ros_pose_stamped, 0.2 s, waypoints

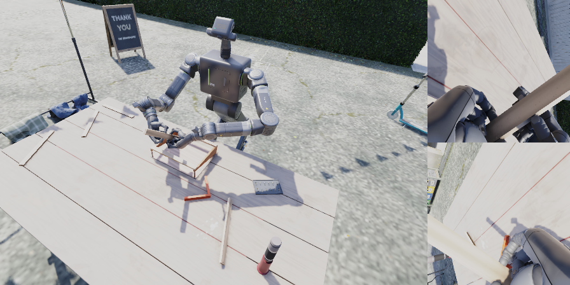R 609 11 259, 0 100 -1, 66 -1 -75, 12, tips 17 28 107, 18 65 108, 6 45 62, -11 43 56, -22 42 51. L 569 -12 223, 1 -100 2, -66 1 75, 11, tips 17 -28 106, 18 -64 108, 6 -45 62, -10 -43 56, -22 -42 51. Base. Camera 1239 609 948, -67 -36 -65, -50 86 5
right_pose: {position: {x: 0.6088, y: 0.0112, z: 0.2585}, orientation: {x: -0.666, y: -0.250, z: -0.248, w: 0.657}}
right_gripper: {position: 0.0120}
right_thumb: {thumb_x: 0.0173, thumb_y: 0.0279, thumb_z: 0.1065}
right_index: {index_x: 0.0178, index_y: 0.0650, index_z: 0.1075}
right_middle: {middle_x: 0.0062, middle_y: 0.0449, middle_z: 0.0625}
right_ring: {ring_x: -0.0105, ring_y: 0.0434, ring_z: 0.0556}
right_little: {little_x: -0.0221, little_y: 0.0421, little_z: 0.0506}
left_pose: {position: {x: 0.5689, y: -0.0120, z: 0.2231}, orientation: {x: 0.657, y: -0.245, z: 0.257, w: 0.666}}
left_gripper: {position: 0.0113}
left_thumb: {thumb_x: 0.0169, thumb_y: -0.0282, thumb_z: 0.1065}
left_index: {index_x: 0.0176, index_y: -0.0641, index_z: 0.1077}
left_middle: {middle_x: 0.0062, middle_y: -0.0449, middle_z: 0.0625}
left_ring: {ring_x: -0.0099, ring_y: -0.0430, ring_z: 0.0559}
left_little: {little_x: -0.0216, little_y: -0.0416, little_z: 0.0512}
base: {forward: 0.0000, left: 0.0000, turn_left: 0.000}

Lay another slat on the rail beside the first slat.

right_pose: {position: {x: 0.6088, y: 0.0113, z: 0.2587}, orientation: {x: -0.666, y: -0.250, z: -0.248, w: 0.657}}
right_gripper: {position: 0.0000}
right_thumb: {thumb_x: 0.0173, thumb_y: 0.0299, thumb_z: 0.1055}
right_index: {index_x: 0.0178, index_y: 0.0630, index_z: 0.1065}
right_middle: {middle_x: 0.0062, middle_y: 0.0446, middle_z: 0.0631}
right_ring: {ring_x: -0.0103, ring_y: 0.0430, ring_z: 0.0556}
right_little: {little_x: -0.0216, little_y: 0.0417, little_z: 0.0508}
left_pose: {position: {x: 0.5688, y: -0.0123, z: 0.2231}, orientation: {x: 0.657, y: -0.245, z: 0.256, w: 0.666}}
left_gripper: {position: 0.0000}
left_thumb: {thumb_x: 0.0174, thumb_y: -0.0357, thumb_z: 0.1030}
left_index: {index_x: 0.0196, index_y: -0.0541, index_z: 0.1027}
left_middle: {middle_x: 0.0062, middle_y: -0.0448, middle_z: 0.0627}
left_ring: {ring_x: -0.0101, ring_y: -0.0435, ring_z: 0.0558}
left_little: {little_x: -0.0212, little_y: -0.0415, little_z: 0.0512}
base: {forward: -0.0001, left: 0.0000, turn_left: 0.000}
